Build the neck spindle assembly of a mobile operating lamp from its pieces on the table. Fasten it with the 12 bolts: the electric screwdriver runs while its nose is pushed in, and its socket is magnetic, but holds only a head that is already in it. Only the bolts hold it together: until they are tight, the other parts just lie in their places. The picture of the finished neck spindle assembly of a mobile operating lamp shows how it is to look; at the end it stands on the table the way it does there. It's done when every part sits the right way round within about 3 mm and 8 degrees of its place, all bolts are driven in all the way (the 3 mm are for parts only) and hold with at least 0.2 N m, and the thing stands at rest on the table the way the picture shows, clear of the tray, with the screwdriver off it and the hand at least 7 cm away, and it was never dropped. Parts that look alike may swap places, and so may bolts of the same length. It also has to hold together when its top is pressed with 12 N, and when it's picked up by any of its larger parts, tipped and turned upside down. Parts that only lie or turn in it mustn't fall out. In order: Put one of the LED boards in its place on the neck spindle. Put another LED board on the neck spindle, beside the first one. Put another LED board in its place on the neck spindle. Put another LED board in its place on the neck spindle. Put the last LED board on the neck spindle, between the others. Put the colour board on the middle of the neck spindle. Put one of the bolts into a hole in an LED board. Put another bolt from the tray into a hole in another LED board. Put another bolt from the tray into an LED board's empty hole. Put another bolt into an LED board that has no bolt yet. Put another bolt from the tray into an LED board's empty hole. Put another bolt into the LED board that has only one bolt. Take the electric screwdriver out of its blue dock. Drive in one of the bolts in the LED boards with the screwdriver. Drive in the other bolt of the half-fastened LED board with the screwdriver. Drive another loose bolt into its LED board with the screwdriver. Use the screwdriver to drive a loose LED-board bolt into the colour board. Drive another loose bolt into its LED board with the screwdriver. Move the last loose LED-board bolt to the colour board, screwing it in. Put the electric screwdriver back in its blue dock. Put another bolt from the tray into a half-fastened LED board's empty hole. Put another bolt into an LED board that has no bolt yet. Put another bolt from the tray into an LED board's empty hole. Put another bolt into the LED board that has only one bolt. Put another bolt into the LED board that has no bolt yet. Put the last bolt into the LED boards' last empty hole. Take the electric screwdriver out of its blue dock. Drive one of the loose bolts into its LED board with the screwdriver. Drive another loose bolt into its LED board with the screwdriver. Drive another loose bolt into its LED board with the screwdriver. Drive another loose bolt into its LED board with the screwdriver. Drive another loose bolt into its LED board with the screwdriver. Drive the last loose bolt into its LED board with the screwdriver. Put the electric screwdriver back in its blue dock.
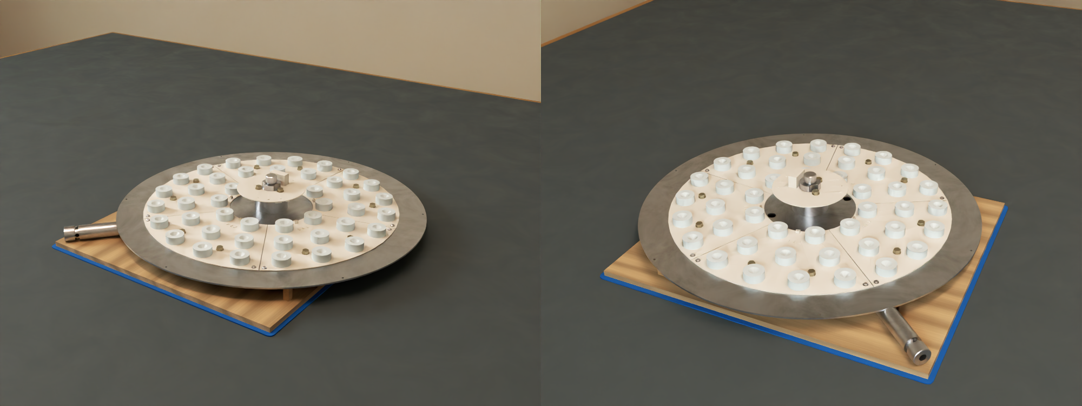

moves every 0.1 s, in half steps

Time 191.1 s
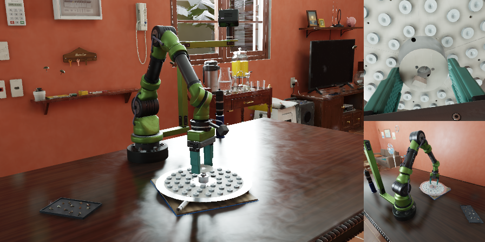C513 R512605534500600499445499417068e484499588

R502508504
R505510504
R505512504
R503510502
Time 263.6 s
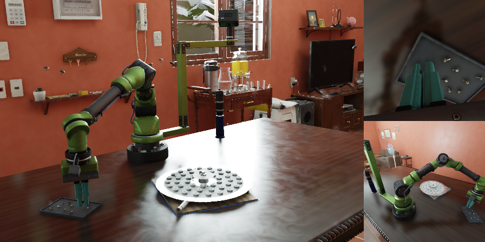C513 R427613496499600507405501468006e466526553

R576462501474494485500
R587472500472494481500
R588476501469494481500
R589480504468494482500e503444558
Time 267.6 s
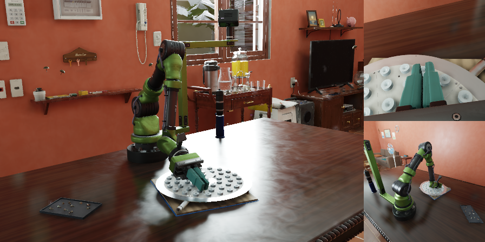C513 R513609508549539422416499446006e490512573

R500504500
R500502500
R500502500
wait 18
R501500498
R502502497
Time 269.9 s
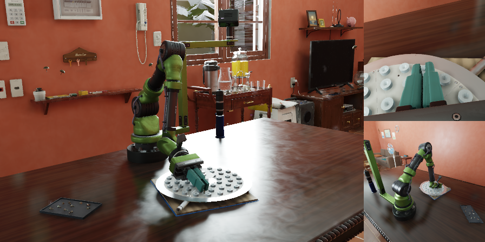C513 R513609508549539422416499446006e491512572

R504502495
R504502498
R504500498
R500500497
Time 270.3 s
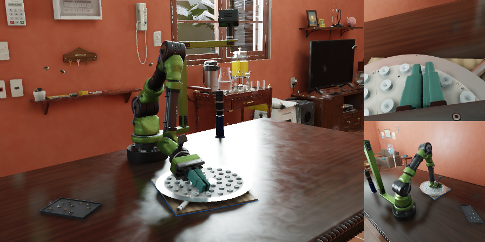C513 R514610508549539422416499446006e491512572

R497502498
R498502499
R500502500
R502502501
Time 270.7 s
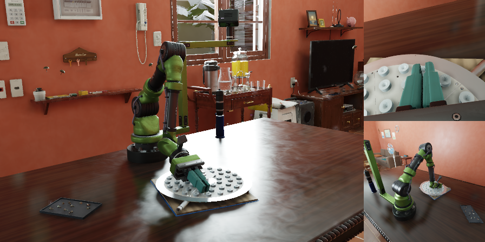C513 R513610507549539422416499446006e491513572

R500504500
hold
R500502500
R501502498
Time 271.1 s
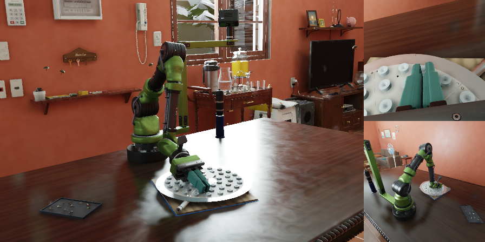C513 R514610507549538422416499446006e491513571

hold
hold
R500502500
R497502500
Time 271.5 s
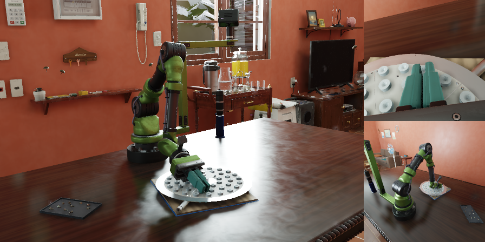C513 R514610507549538422416499446006e491513571

hold
R498502496
R501500496
R504502498
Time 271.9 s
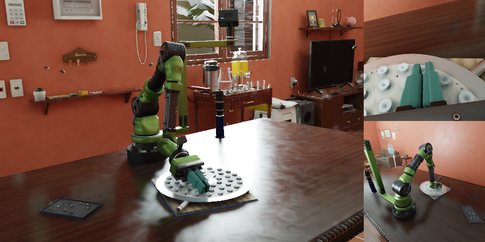C513 R513610507550539422416499446006e491513571

R504502501500500500500
R502502501
R497502500
hold
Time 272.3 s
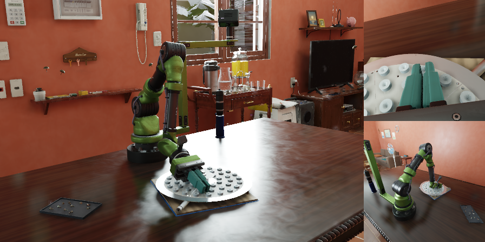C513 R514610507550538422416499446006e491513571

R498504499
hold
hold
hold
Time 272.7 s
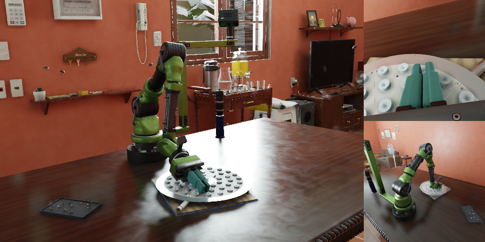C513 R513610507550538422416499446006e491513571

hold
hold
hold
hold
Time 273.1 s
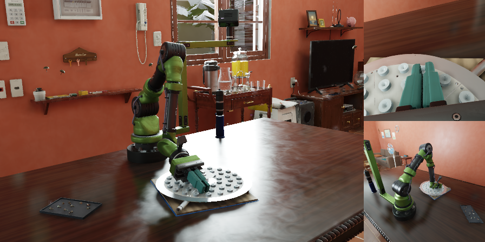C513 R513610507550538422416499446006e491513571

hold
hold
hold
hold
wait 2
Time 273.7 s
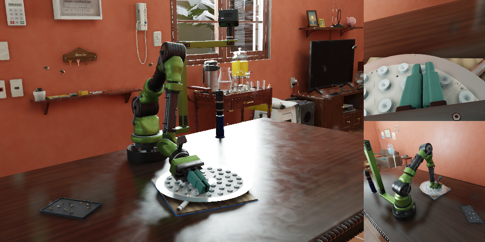C513 R513610507550538422416499446006e491513571

hold
hold
hold
R500502500
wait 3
R499502502
R498500503
hold
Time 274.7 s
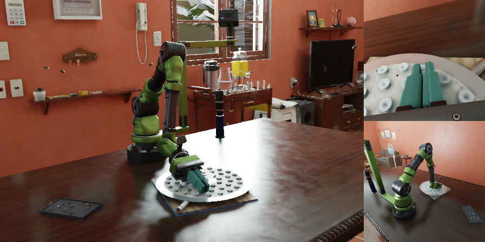C513 R513610508550539422416499446006e491513571

R500502497
R501502496
R504504498
R504504501
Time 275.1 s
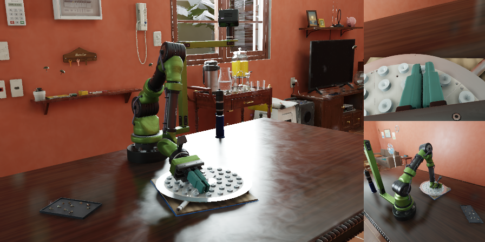C513 R513610507550538422416499446006e491513571

R502504504
hold
R497502500
hold
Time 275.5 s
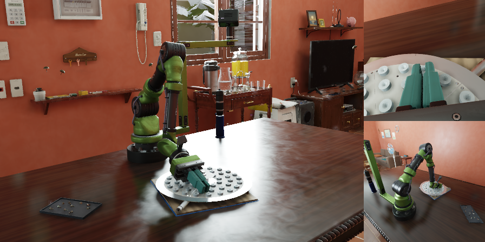C513 R513610507550539422416499446006e491513571

R501502498
hold
R502504501
hold
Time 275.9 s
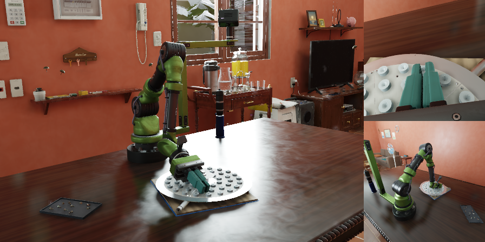C513 R513610507550538422416499446006e491513571

hold
hold
hold
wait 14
R500502500
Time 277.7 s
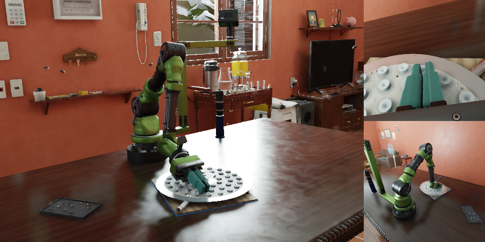C513 R513610507550538422416499446006e491513571

R501502498500500500514
R501502498500500500506
hold
hold
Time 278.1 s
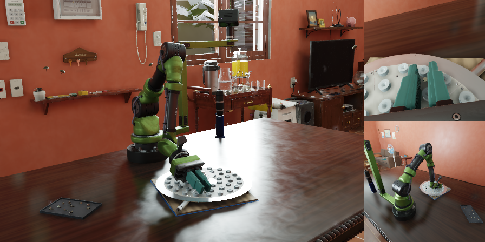C513 R514611507550539422416499446018e491513571

hold
R498502499
hold
hold
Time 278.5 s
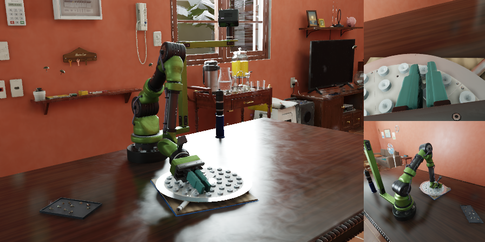C513 R514611507550539422416499446012e491513571

hold
hold
hold
R500498500
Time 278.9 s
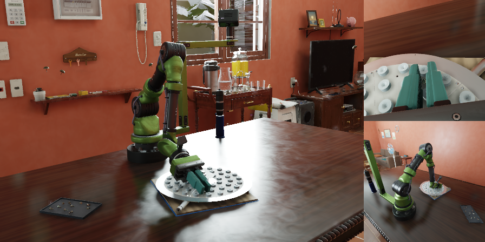C513 R513611507549539422416499446012e491513571

R500494500
R497490500
R496490502500500500512
R498490503
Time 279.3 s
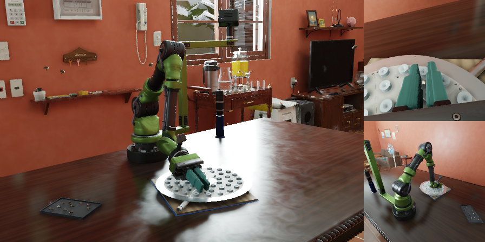C513 R513609508549539422416499446012e490512572

R498488503
R499488504
R499490504
R500492503
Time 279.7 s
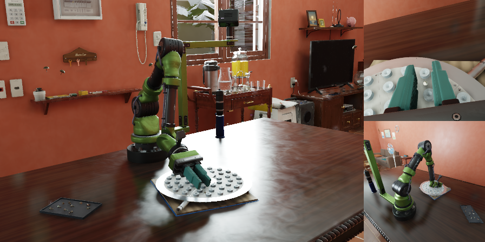C513 R513607508549539422416499446024e489510574

R499494502
hold
hold
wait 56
R496492499500498503500
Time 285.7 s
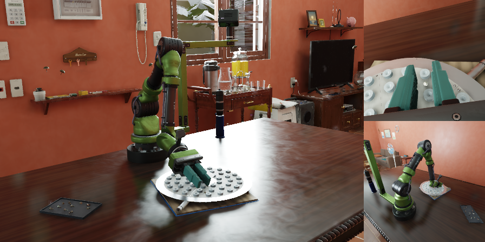C513 R512606509550539422416499446024e489509575

R488480499501498506500
R477474494503496512500
R463478489504494521500
R451484484505492529500
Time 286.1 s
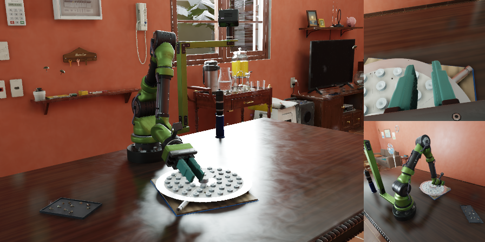C513 R506601507547547425419490443024e484503579

R447488484507488533500
R444490481507486533500
R439494480508488532500
R438496485510486533500
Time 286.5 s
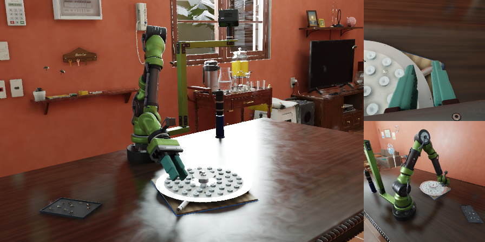C513 R493599503541562433429474434024e476499583

R436496488510484533500
R436498488508484532500
R439504487509484530500
R439506487511482531500
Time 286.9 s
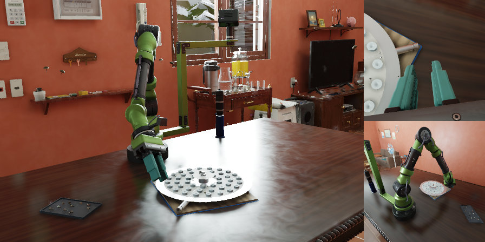C513 R479599500532575442446464424024e470497584

R433510488512480530500
R432510490512480530500
R434508494513480528500
R437506493513480528500
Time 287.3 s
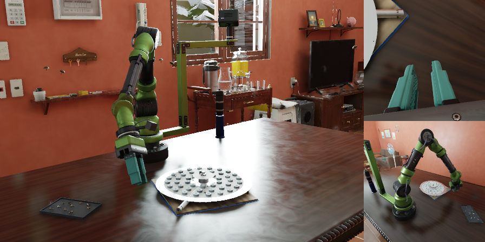C513 R465601498522586454466462414024e469499580

R434506494513478528500
R435508492515476527500
R435510492516478525500
R435512492516478525500
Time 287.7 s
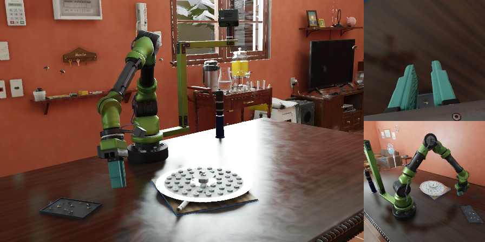C513 R450603496511594467489468406024e471503574

R435510492517476524500
R434512494518476522500
R432514495518476522500
R434518494518476519500
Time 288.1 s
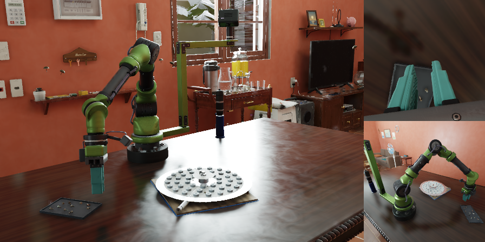C513 R436605495500598481511481402024e469510566

R435522492518476519500
R439526493518478519500
R447528496516480515500
R458528498513486510500
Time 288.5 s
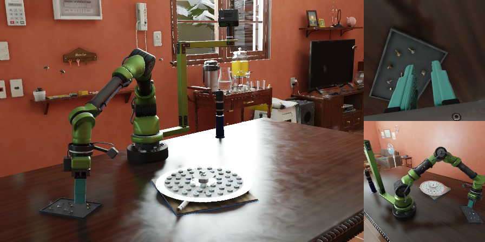C513 R423611494490599493528497404024e466519558

R474528497508490506500
R487524497505494504500
hold
hold
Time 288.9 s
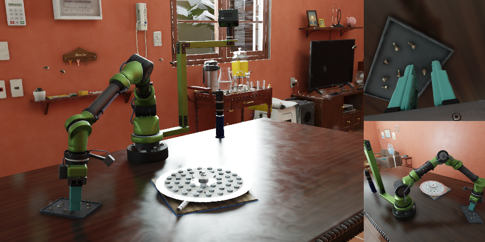C513 R420615493488599496532500405024e464523554

hold
R500500500
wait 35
R500500500500500500486
R502502501500502500500
R503504500500504500500
R502506501500504500500
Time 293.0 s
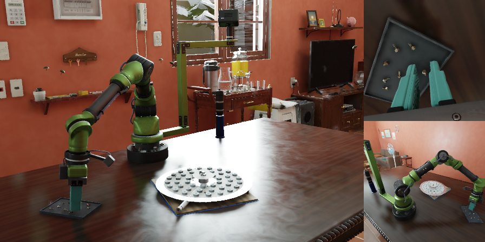C513 R421615493488599496530500405012e464523554

R502506501
R502508501499502502500
R502510501
R499508502
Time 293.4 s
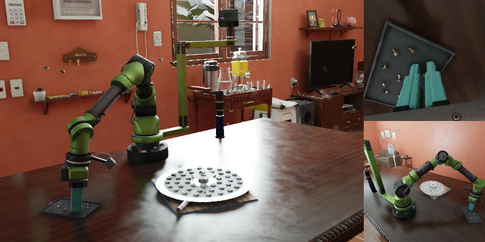C513 R421617493487599496529500404010e465524554

R500506503
R502504501
R502504501
hold
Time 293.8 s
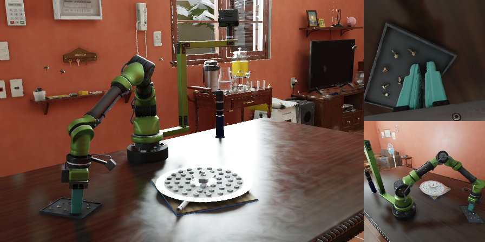C513 R421618494487599496529500404010e465524554

R500502500
R500500500500500500490
R500500500
hold
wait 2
